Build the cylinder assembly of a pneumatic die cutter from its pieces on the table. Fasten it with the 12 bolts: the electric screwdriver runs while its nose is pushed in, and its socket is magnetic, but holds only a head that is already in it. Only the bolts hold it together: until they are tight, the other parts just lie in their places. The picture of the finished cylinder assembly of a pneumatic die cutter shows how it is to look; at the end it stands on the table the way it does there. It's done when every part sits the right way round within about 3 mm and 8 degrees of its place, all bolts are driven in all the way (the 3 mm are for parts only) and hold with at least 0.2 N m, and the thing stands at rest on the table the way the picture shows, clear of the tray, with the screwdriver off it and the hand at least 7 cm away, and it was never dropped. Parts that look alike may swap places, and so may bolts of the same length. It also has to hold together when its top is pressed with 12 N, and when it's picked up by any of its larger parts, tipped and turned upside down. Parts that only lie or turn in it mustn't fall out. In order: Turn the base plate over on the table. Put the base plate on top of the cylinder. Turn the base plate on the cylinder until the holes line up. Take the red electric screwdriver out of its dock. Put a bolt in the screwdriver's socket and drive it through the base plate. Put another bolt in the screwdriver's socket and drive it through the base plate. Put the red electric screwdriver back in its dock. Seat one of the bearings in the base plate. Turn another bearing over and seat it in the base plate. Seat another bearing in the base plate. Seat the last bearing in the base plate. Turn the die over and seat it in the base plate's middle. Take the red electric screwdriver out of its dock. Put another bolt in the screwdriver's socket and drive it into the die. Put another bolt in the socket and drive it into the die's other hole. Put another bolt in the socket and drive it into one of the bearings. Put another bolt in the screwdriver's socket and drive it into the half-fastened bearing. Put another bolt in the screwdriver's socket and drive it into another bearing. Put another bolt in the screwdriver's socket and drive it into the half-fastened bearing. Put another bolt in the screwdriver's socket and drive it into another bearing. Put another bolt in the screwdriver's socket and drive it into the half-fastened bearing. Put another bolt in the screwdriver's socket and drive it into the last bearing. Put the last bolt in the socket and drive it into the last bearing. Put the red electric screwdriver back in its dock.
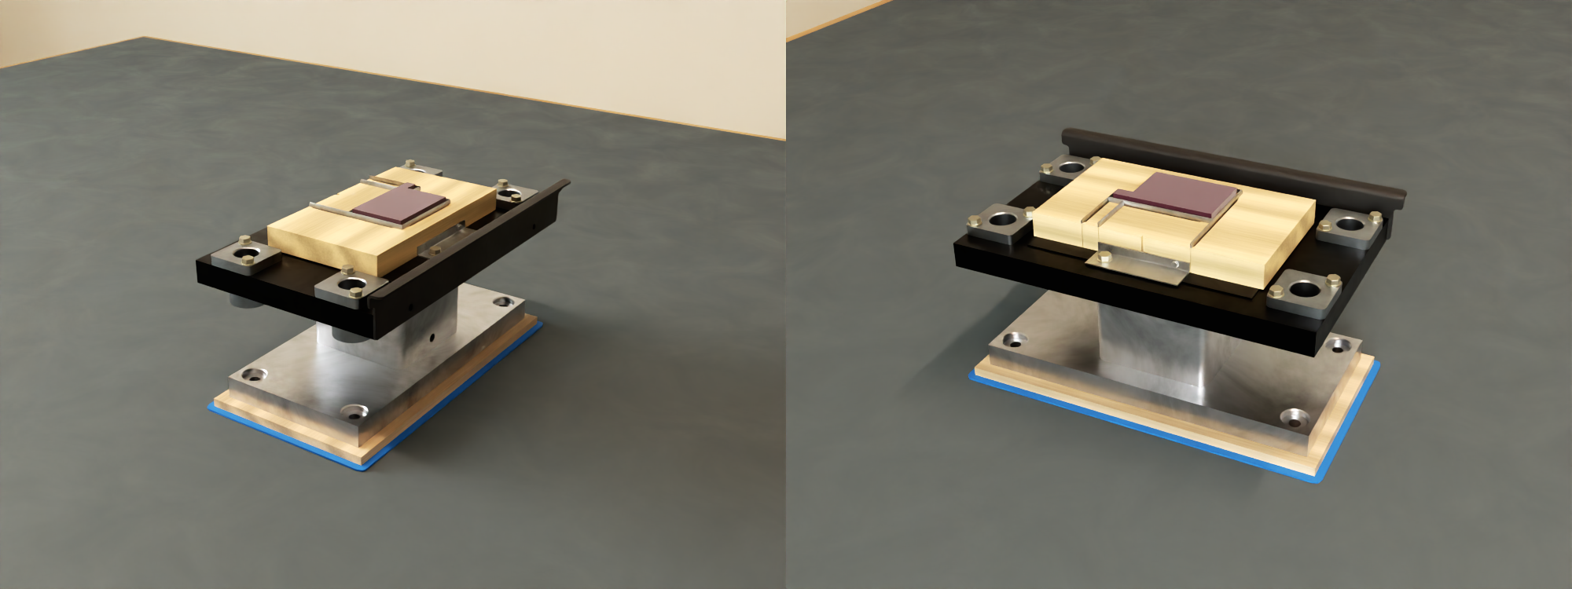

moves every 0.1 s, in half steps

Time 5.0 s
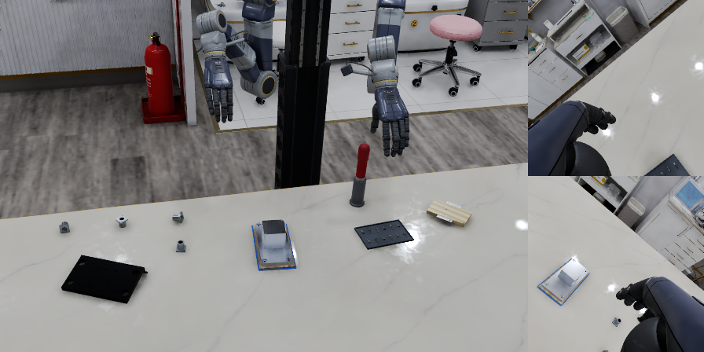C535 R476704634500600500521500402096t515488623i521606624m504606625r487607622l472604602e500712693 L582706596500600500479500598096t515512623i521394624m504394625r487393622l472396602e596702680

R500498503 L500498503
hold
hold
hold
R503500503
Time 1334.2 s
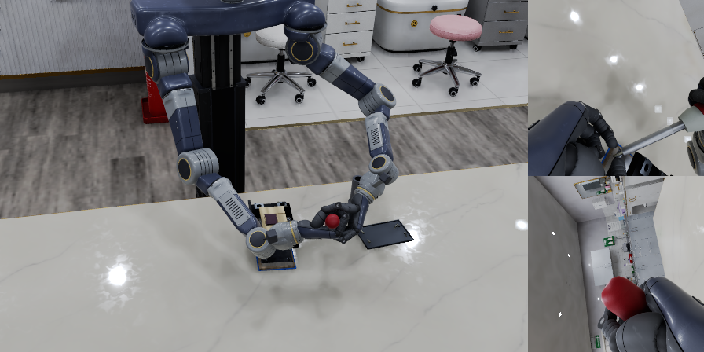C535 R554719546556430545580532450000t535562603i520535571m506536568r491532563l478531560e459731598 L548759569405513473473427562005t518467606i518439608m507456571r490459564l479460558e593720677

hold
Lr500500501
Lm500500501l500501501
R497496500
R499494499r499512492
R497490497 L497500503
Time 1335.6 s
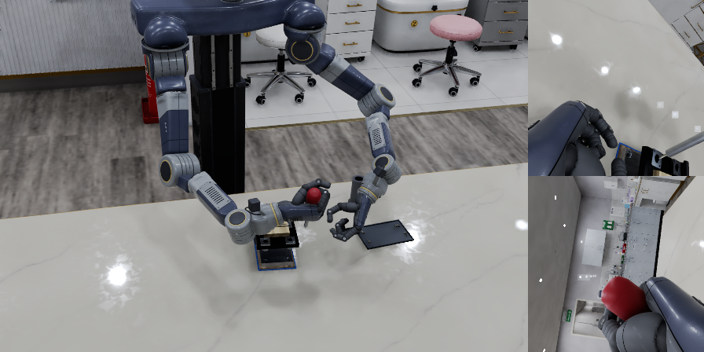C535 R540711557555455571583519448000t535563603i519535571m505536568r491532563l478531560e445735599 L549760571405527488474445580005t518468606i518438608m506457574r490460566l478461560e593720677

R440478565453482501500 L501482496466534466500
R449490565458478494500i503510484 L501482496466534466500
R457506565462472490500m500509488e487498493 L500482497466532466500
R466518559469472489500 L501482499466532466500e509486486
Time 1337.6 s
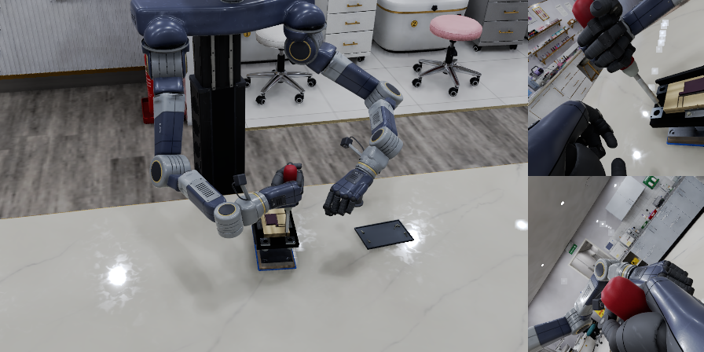C535 R525719579529489595595492470000t535562603i520535571m506536568r491532563l478531560e439737600 L552749568479596480568529567005t518468606i518438608m506457574r490460566l478461560e596713669

L499498501500500500500
Ri502510483
hold
hold
hold
Rl500511488
Rr499511491
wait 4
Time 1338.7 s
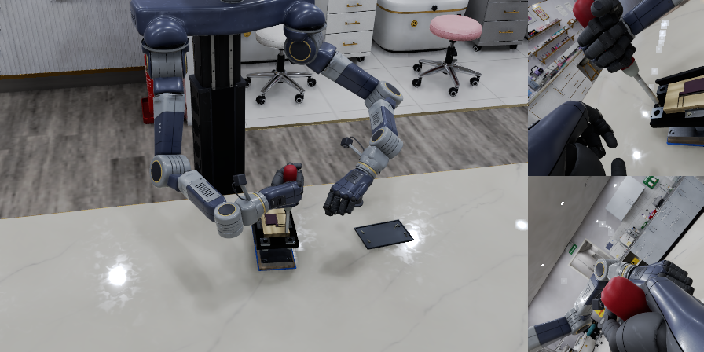C535 R525719579529489595595492470000t535562603i520535571m506536568r491532563l478531560e439737600 L552749568479596480569529567005t518468606i518438608m506457574r490460566l478461560e596713669

Ri501510484
hold
hold
hold
hold
Ri502510484
Rr499512492
Ri503510484
hold
Rm499509488
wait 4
Rm500509489
Rr498511492
hold
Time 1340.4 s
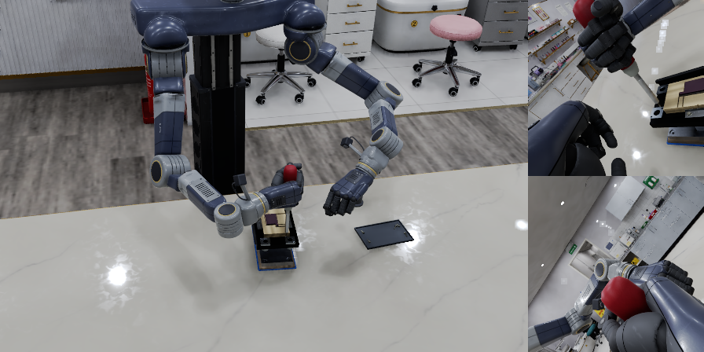C535 R525719579529489595595492470000t535563603i520535571m505536568r490532563l478531560e439737600 L552749568479596480569529567005t518468606i518438608m506457574r490460566l478461560e596713669

Rm501509488
hold
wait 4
Rr499511492
hold
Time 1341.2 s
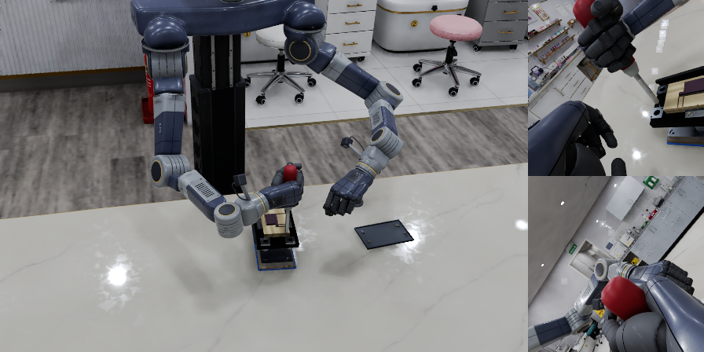C535 R525719579529489595595492470000t535563603i520535571m506536568r490532563l478531560e439737600 L552749568479596480569529567005t518468606i518438608m506457574r490460566l478461560e596713669

hold
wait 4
Rm500509488
Rr499511491
hold
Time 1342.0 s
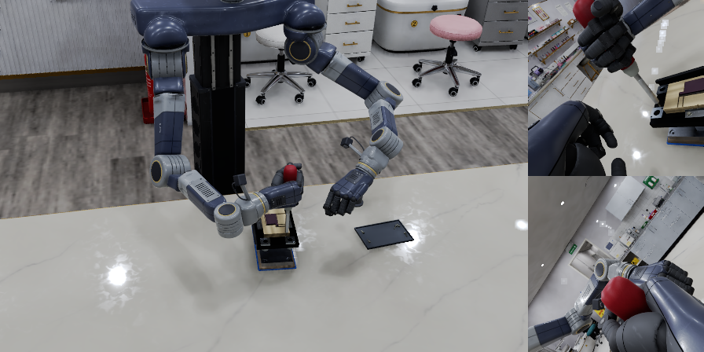C535 R525719579529489595595492470000t535563603i520535571m506536568r491532563l478531560e439737600 L552749568479596480569529567005t518468606i518438608m506457574r490460566l478461560e596713669

hold
hold
hold
hold
Ri502510483
hold
hold
Rr500512492
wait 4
Rr499512492
Rl500511488
Rr498511492
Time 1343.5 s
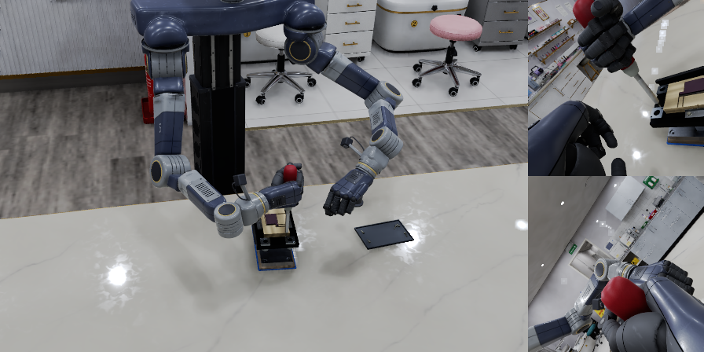C535 R525719579529489595595492470000t535563603i520535571m506536568r491533563l478531560e439737600 L552749568479596480569529567005t518468606i518438608m506457574r490460566l478461560e596713669

hold
Ri501510484
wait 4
Ri502510484
hold
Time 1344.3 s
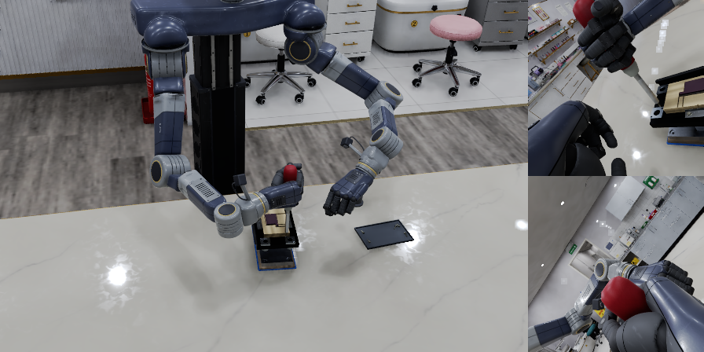C535 R525719579529489595595492470000t535563603i519536571m506536568r491532563l478531560e439737600 L552749568479596480569529567005t518468606i518438608m506457574r490460566l478461560e596713669

R497502503i503510484
R496504504
R496506501
R496504501
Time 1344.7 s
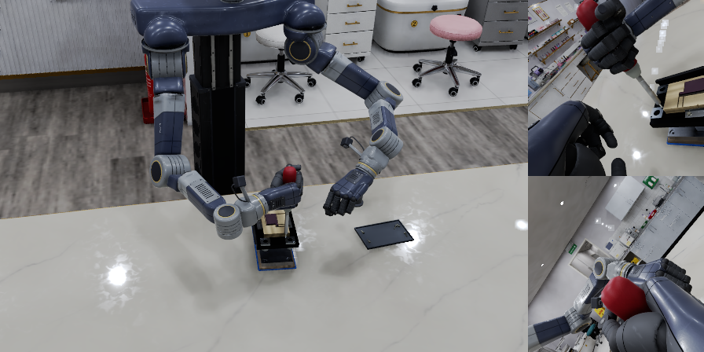C535 R524720579529489595595492470000t535563603i520536571m506536568r491532563l478531560e439737601 L552749568479596480569529567005t518468606i518438608m506457574r490460566l478461560e596713669

R497502503
R499502504
Rr499511491
R501500504
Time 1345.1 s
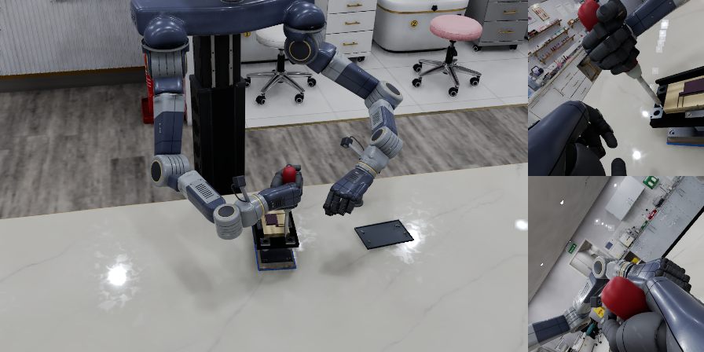C535 R524720580529490595595492470000t535563603i520536571m506536568r491532563l478531560e439737601 L552748568479596480569529567005t518468606i518438608m506457574r490460566l478461560e596713669

R501500504 L499500501
R500500506
R497500506
R494500506
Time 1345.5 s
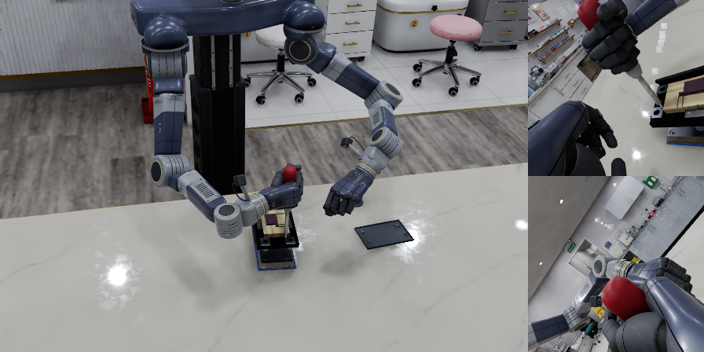C535 R525721580529491595595492471000t535563603i520535571m506536568r491532563l478531560e439737601 L552749568479596480569529567005t518468606i518438608m506457574r490460566l478461560e596713669

R493500501m499509488l499510488
R496498499
R499498496
R500498494
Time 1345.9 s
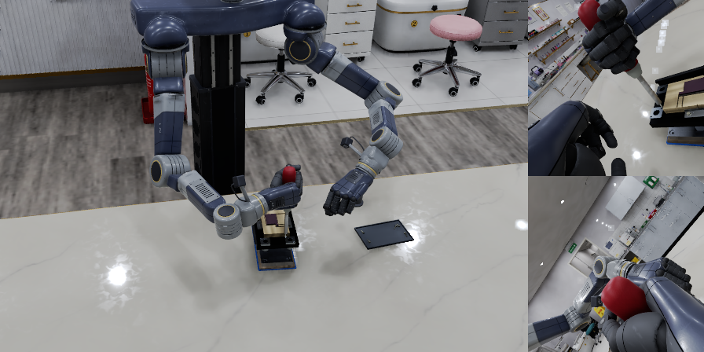C535 R524720580528490595595492471000t535563603i520535571m505536568r491532563l478531560e439737601 L552749568479596480569529567005t518468606i518438608m506457574r490460566l478461560e596713669

R500500497m500509488r499512492
R503500500
R503500503
R500500506
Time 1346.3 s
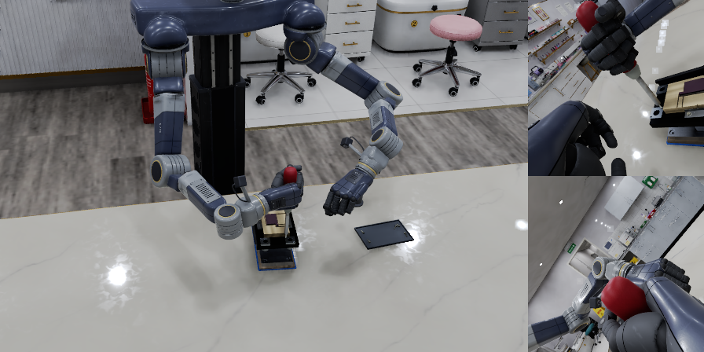C535 R525720580529490595595492470000t535563603i520536571m505536568r491532563l478531560e440737601 L552749568479596480569529567005t518468606i518438608m506457574r490460566l478461560e596713669

hold
R497498506m501509488
hold
hold
R496498501l500511488
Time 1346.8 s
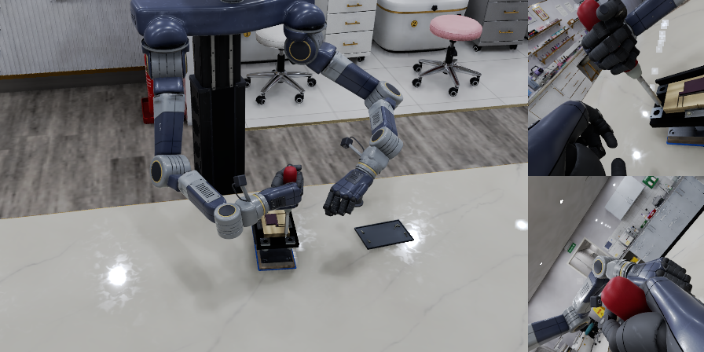C535 R525720580529490595595492471000t535563603i520536571m506536568r491532563l478531560e439737601 L552749568479596480569529567005t518468606i518438608m506457574r490460566l478461560e596713669

R496498499
hold
R499500501
hold
R499500501
Ri501510483
